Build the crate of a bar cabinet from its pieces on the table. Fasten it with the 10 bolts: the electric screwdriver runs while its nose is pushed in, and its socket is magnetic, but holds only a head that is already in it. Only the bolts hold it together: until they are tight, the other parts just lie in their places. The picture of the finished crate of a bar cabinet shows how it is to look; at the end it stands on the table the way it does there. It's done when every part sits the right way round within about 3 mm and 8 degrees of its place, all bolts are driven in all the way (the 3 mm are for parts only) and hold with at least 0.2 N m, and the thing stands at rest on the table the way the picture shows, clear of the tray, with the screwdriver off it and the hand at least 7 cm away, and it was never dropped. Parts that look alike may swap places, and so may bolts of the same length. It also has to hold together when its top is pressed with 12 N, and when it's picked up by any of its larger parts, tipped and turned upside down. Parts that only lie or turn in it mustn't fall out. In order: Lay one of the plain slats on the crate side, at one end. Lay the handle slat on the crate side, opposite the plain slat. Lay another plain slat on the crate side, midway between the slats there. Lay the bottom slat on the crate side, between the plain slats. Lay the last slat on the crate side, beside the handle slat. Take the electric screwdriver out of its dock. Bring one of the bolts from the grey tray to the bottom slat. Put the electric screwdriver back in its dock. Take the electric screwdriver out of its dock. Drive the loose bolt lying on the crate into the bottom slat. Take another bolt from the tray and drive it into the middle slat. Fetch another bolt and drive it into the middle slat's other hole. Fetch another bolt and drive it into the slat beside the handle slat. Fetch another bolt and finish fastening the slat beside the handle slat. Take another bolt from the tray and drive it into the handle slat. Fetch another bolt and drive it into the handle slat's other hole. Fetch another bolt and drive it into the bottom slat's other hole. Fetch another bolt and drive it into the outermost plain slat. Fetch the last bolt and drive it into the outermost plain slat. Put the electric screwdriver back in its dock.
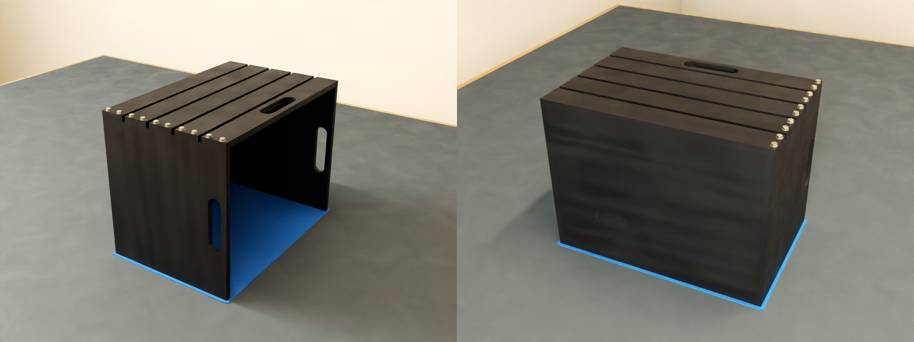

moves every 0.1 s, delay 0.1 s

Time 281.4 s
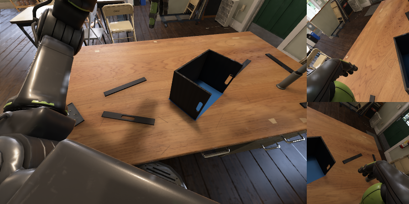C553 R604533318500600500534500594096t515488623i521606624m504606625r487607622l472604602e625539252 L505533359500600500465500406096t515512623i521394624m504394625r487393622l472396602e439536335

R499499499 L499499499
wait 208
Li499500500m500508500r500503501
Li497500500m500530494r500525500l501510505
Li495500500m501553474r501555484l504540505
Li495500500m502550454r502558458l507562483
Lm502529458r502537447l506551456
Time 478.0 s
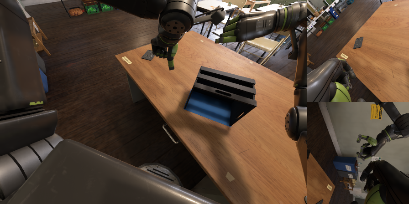C553 R566554364462561570409490459029t516516607i516577608m506544574r490540566l479539559e600566282 L514567348506600501518500402029t516483607i516423607m506456574r490459566l479461560e442498316

B480484557
B483487548
B486490539
B490493528
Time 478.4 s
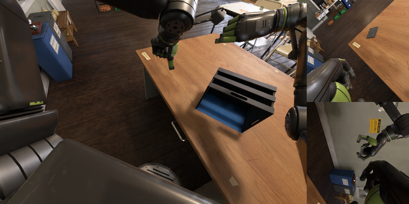C553 R566554364462561570409490459029t516516607i516577608m506544574r490540566l479539559e600566282 L514567348505600502518501402029t516483607i516423607m506456574r490459566l479461560e443498318

B494496517
B497498507
B493494501
B483485499
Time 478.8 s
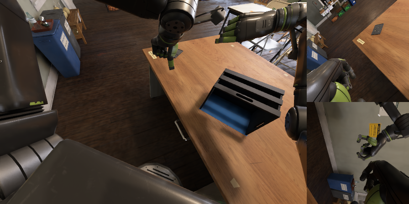C553 R566555364462561570409490459029t516516607i516577608m506544574r490540566l479539559e600566282 L514567348505600501518500402029t516483607i516423607m506456574r490459566l479461560e442498316

B472476499
B463468500
B457463500
B455461500
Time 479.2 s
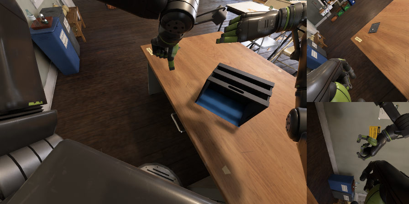C554 R566554362462561570409490459029t516516607i516577608m506544574r490540566l479539559e601567279 L514567346506600501518500402029t516483607i516423607m506456574r490459566l479461560e443497313

B456463500
B462468500
B471475500
B481483500
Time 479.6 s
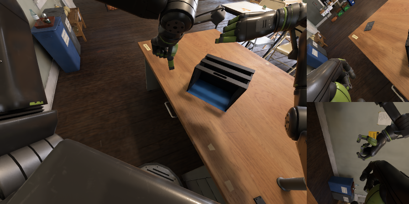C553 R566554364462560570409490459029t516516607i516577608m506544574r490540566l479539559e598566286 L514567348505600502518501402029t516483607i516423607m506456574r490459566l479461560e441498319

hold
hold
hold
hold
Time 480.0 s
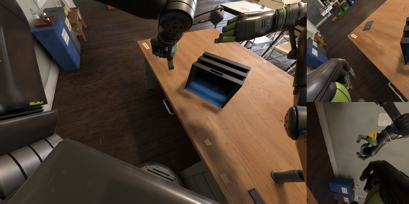C553 R565554364462561570409490459029t516516607i516577608m506544574r490540566l479539559e599566283 L514567348505600501518500402029t516483607i516423607m506456574r490459566l479461560e442498316

hold
hold
hold
hold
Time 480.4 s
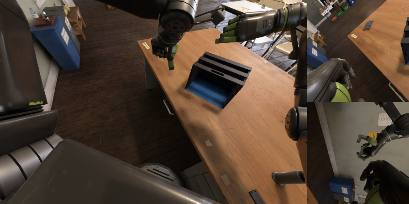C553 R566554363462561570409490459029t516516607i516577608m506544574r490540566l479539559e600567282 L514567348505600502518501402029t516483607i516423607m506456574r490459566l479461560e442498316

hold
hold
hold
hold
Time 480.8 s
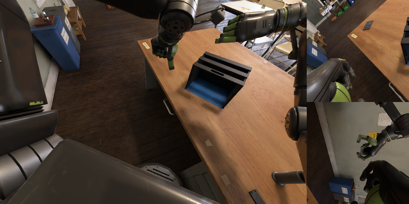C554 R566555364462561570409490459029t516516607i516577608m506544574r490540566l479539559e600566282 L514567348505600501518500402029t516483607i516423607m506456574r490459566l479461560e442498315

hold
hold
hold
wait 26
R501501498498502500500
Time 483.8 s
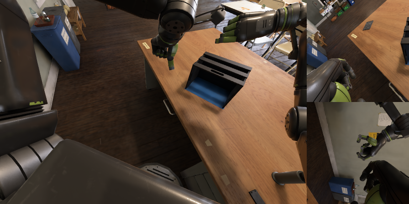C553 R566554364462561570409490459029t516516607i516577608m506544574r490540566l479539559e600566282 L514567348505600501518500402029t516483607i516423607m506456574r490459566l479461560e442498315

R505504497494505500500
R512509496487509500500
R519513495480514499500
R525517494475519499500
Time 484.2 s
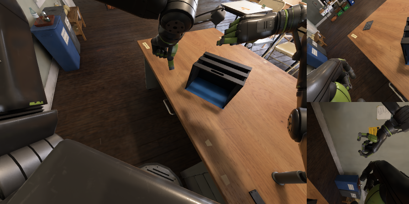C553 R570558362469570564406485470029t516516607i516577608m506544574r490540566l479539559e601567281 L514567348505600501518500402029t516483607i516423607m506456574r490459566l479461560e442498315

R527519492473522500500
R528520490472523500500
R527519488473524500500
R527518487474525500500
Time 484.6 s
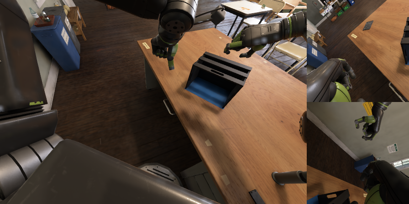C553 R582567358486591538402481509029t516516607i516577608m506544574r490540566l479539559e605565279 L514567348505600501518500402029t516483607i516423607m506456574r490459566l479461560e442498315

R527519486475526500500
R528519486476527500500
R529520485477528500500
R530520484478528500500
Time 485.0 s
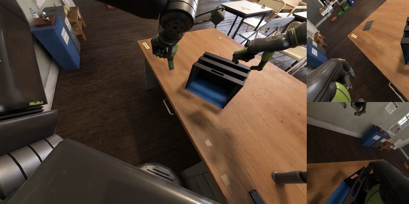C553 R595576352494600506414492551029t516516607i516577608m506544574r490540566l479539559e609564275 L514567348505600501518500402029t516483607i516423607m506456574r490459566l479461560e442498315

R530521482478529500500
R529521482479529500500
R529521482481530500500
R528521481482531499500
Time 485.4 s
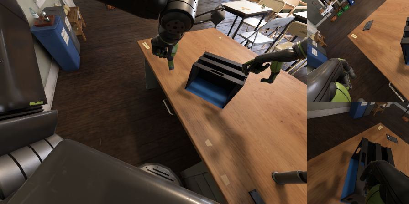C553 R607586343490597477443513581029t516516607i516577608m506544574r490540566l479539559e613565270 L514567348505600501518500402029t516483607i516423607m506456574r490459566l479461560e442498315

R529521480482531499500e510502486
R529522479483531499500
R529522478484532498500
R529522477485532497500
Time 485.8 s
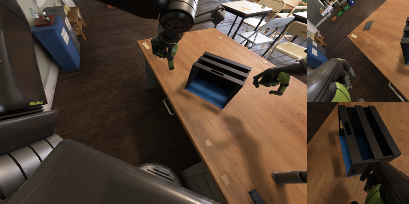C553 R620596334476589461485537592029t516516607i516577608m506544574r490540566l479539559e617567264 L514567348505600501518500402029t516483607i516423607m506456574r490459566l479461560e442498316

R530521477485533496500
R523516482489526497500
R510507490
R501500497499503499500
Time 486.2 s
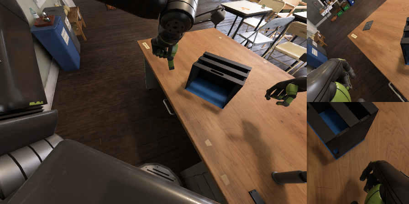C553 R631604326462582457523553581029t516516607i516577608m506544574r490540566l479539559e620569258 L514567348505600501518501402029t516483607i516423607m506456574r490459566l479461560e442498316

hold
R498498500
hold
R499499499
R509504492496510498500
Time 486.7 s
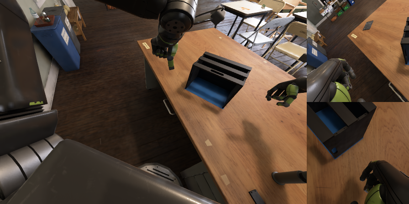C553 R631604326462582458524553581029t516516607i516577608m506544574r490540566l479539559e621570257 L514567348505600501518500402029t516483607i516423607m506456574r490459566l479461560e442498316

R522510482491523496500
R530515474489532495500
R532517470489534494500
R533517467489534493500
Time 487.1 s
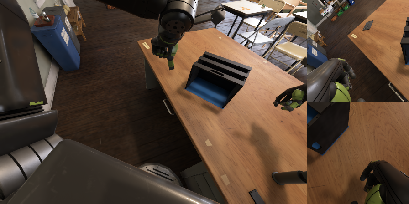C553 R638608320454580461548559565029t516516607i516577608m506544574r490540566l479539559e623570253 L514567348505600501518500402029t516483607i516423607m506456574r490459566l479461560e442498316

R533516466490534492500e508500480
R533516464491533491500
R533517462491533491500
R532517460491533490500
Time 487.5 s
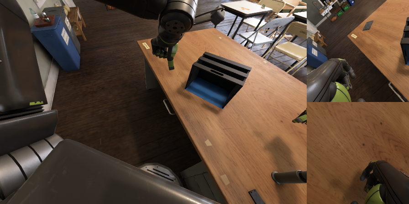C553 R653616306446580474577559524029t516516607i516577608m506544574r490540566l479539559e626571244 L514567348505600502518501402029t516483607i516423607m506456574r490459566l479461560e442498316

R531516460492532489500
R529516460493530489500
R530516459494529488500
R529514458494529487500
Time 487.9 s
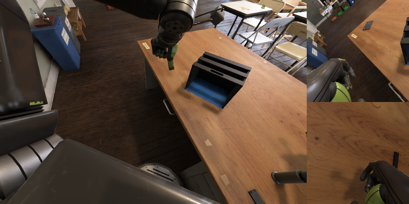C553 R667624290450586490585547477029t516516607i516577608m506544574r490540566l479539559e628573235 L514567348505600501518501402029t516483607i516423607m506456574r490459566l479461560e441498316

R526512457494528487500
R524511456495527487500
R524510455495526487500
R524509453495525486500
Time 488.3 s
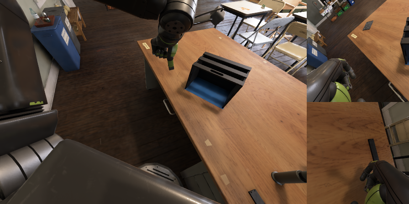C553 R679630272465594500575528440029t516516607i516577608m506544574r490540566l479539559e629574227 L514567348505600501518500402029t516483607i516423607m506456574r490459566l479461560e441498316

R522509453495525485500e502497483
R520508454495523485500
R517506456496521486500
R512504464497518489500
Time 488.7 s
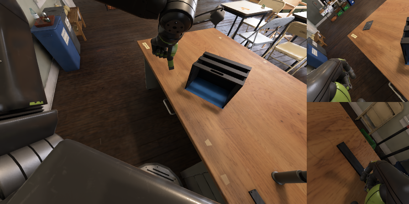C553 R690635252486599502551509415029t516516607i516577608m506544574r490540566l479539559e629573219 L514567348505600501518500402029t516483607i516423607m506456574r490459566l479461560e441498316

R508502475498512492500
R504501486498506496500
R501499495499502498500
hold
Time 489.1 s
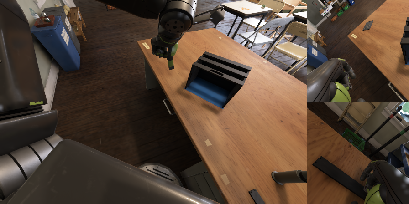C553 R695637241499600500535501406029t516516607i516577608m506544574r490540566l479539559e629573216 L514567348505600501518501402029t516483607i516423607m506456574r490459566l479461560e441498316

R498498500500500500500
hold
hold
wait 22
R499501497
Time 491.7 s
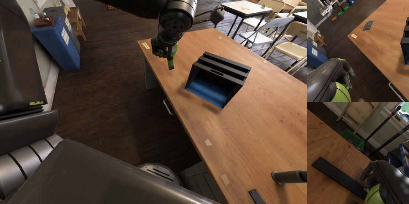C553 R695637241499600500534500406029t516516607i516577608m506544574r490540566l479539559e629573216 L514567348505600501518501402029t516483607i516423607m506456574r490459566l479461560e441498316

R498504492
R498509487
R497513483
R496516483
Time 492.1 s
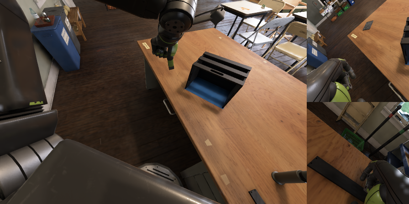C553 R695640237499600500534500406029t516516607i516577608m506544574r490540566l479539559e629573214 L514567348505600501518500402029t516483607i516423607m506456574r490459566l479461560e441498316

R496516487
R498515493500500501500
R499512497
R499509499
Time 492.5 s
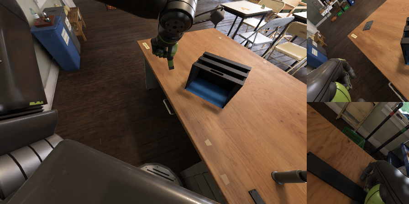C553 R694648233498600500534501406029t516516607i516577608m506544574r490540566l479539559e628574212 L514567348505600501518501402029t516483607i516423607m506456574r490459566l479461560e441498316

R499506499
R499503499
hold
hold
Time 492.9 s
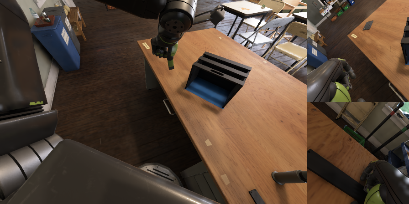C553 R695650232498600500534500406029t516516607i516577607m506544574r490540566l479539559e628576213 L514567348505600501518500402029t516483607i516423607m506456574r490459566l479461560e442498316

hold
Rt501507499i501493500
Rt501512499i501488500
Rt501512500
Rt501508500i501489501
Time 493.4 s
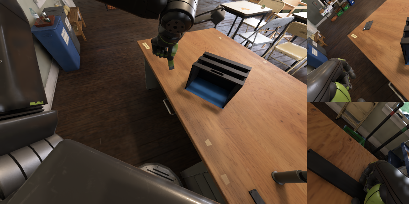C553 R695650232498600500534500406017t517524606i517569607m506544574r490540566l479539559e628576213 L514567348505600501518501402029t516483607i516423607m506456574r490459566l479461560e442498316

Rt500497500i500500501
Rt500498498i501497498m500500498r500501498l500500499
R498501501500500500500t500502498i501495497m500500497r500500497l500500497
Rt500505498m500500497r500500497
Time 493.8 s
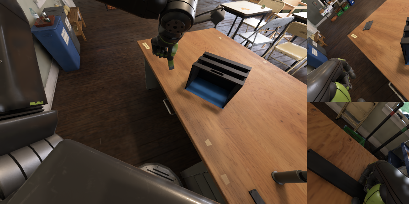C553 R695650232498600500534500406017t517523606i518567607m506544573r490540565l479539559e628576213 L514567348505600501518501402029t516483607i516423607m506456574r490459566l479461560e442498316

Rt501507499i501493499m500500497r500500497l500500497
Ri501492498m500500497r500500497
Ri501491498m500500497r500500497l501501498
Rm500500497r500500497l500501498
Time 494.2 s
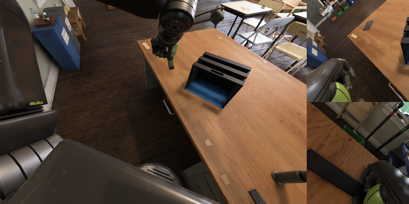C553 R695650232499600500534500406016t517525606i518567607m506544569r490540561l479539555e628576213 L514567348505600501518500402029t516483607i516423607m506456574r490459566l479461560e442498316

Rm500500497l500501498
Rm500500497r500501497l500500498
Rm500500497l500501498
hold
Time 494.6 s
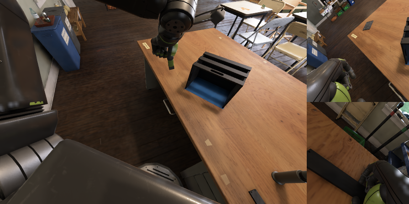C553 R695650232499600500534500406016t517525607i517567607m506544565r490541558l479540552e628576213 L514567348505600501518501402029t516483607i516423607m506456574r490459566l479461560e442498316

Rm500501498r500501499
Rl500501499
Rr500501499
Rr499501499
R498499501
R500493504
R502483509t500506497
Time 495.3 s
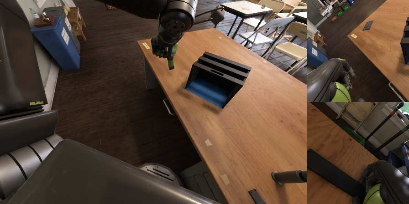C553 R695650232499600499534500406016t517525607i517567608m506545563r490543556l478542551e628576213 L514567348505600501518501402029t516483607i516423607m506456574r490459566l479461560e442498316

R505467516
R506456522
R508452524
R508451524
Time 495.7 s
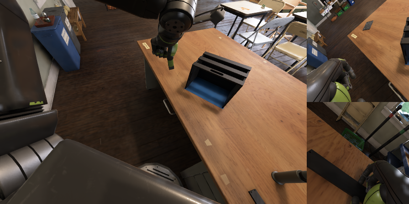C553 R697638239498600500534500406016t517525607i517567608m506545563r489543556l478542551e629573217 L514567348505600501518501402029t516483607i516423607m506456574r490459566l479461560e441498316

R506450521
R504449516i502491496
R503446509
R500445500
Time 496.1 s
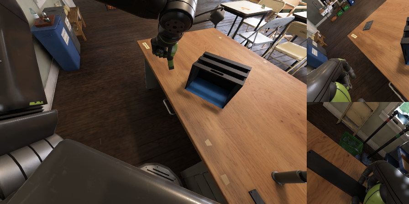C553 R700617248498600500534500406016t517525607i517567608m506545563r489543556l478542551e630568226 L514567348505600501518501402029t516483607i516423607m506456574r490459566l479461560e441498316

R495449488e504480486
R491456479
R489466473e502482466
R489474471e500478463
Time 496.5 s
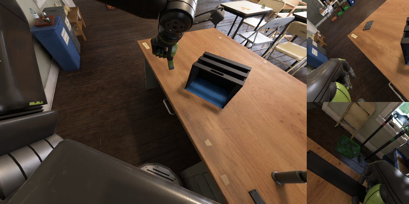C553 R699596244499600500534500406016t517525607i518567608m506545563r489543556l478542551e632560221 L514567348505600501518501402029t516483607i516423607m506456574r490459566l479461560e441498316

R490480473e498478467
R491486480 Le501500500
R493493488e498490485
Le501503499
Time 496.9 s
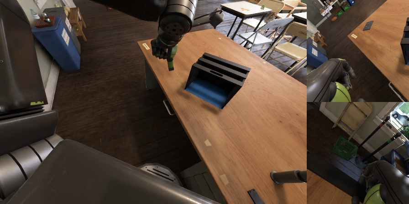C553 R696589234499600500534500406016t517525607i518567608m506545563r489543556l478542551e631553207 L514568348505600502518501402029t516483607i516423607m506456574r490459566l479461560e442498317

R498497499e500495498
Le500504499
Re500495499
Le501504499
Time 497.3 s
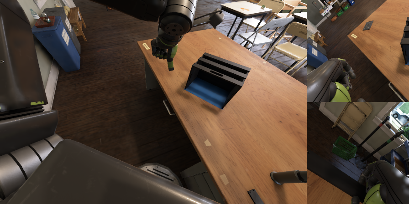C553 R695588233499600500534500406016t517525607i518567608m506545563r489543556l478542551e631552205 L514568348505600502518501402029t516483607i516423607m506456574r490459566l479461560e441498316

Re500496500
Le501504499
Re500496499
Le501503499
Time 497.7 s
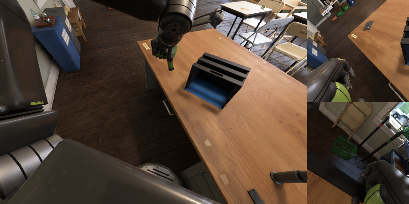C553 R695588233498600500534500406016t517525607i518567608m506545563r489543556l478542551e631552206 L514568348505600502518501402029t516483607i516423607m506456574r490459566l479461560e441498316

Re500496499
Le501503500
Re500497500
Rt500505498 Le501503499
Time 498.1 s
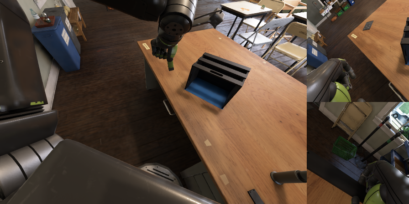C553 R695588233498600500534500406016t517525607i518567608m506545563r489543556l478542551e631552205 L514568348505600502518501402029t516483607i516423607m506456574r490459566l479461560e441498316

Re500497500
Le501503499
Re500497500
R498499499 Le501503500
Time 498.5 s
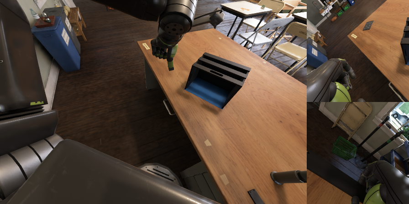C553 R695588233498600500534500406016t517525607i518567608m506545563r489543556l478542551e631552206 L514568348505600501518501402029t516483607i516423607m506456574r490459566l479461560e441499316

Re500496499
Le501503499
Re500497500
Le501503499
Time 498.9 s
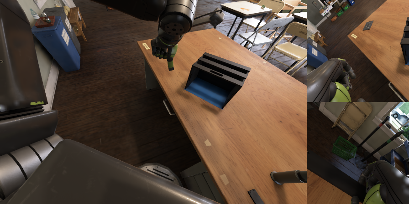C553 R695588233498600500534500406016t518525607i518567608m506545563r489543556l478542551e631552205 L514568348505600502518501402029t516483607i516423607m506456574r490459566l479461560e441498316

Re500497500
Le501503500
Re500497500
hold
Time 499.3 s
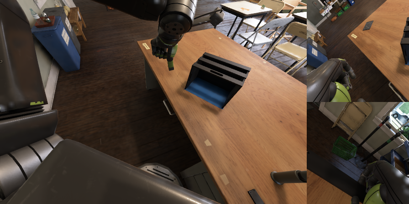C553 R695588233498600500534500406016t518525607i518567608m506545563r489543556l478542551e631552205 L514568348505600502518501402029t516483607i516423607m506456574r490459566l479461560e441498316

hold
B501502495
B502505485
B504508473
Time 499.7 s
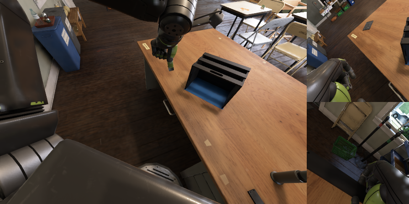C553 R695589233498600499534500406016t518525607i518567608m506545563r489543556l478542551e631552205 L514569348505600502518501402029t516483607i516423607m506456574r490459566l479461560e441499317

B506511463
B508515454
B509517445
Rt500506497 B510519438
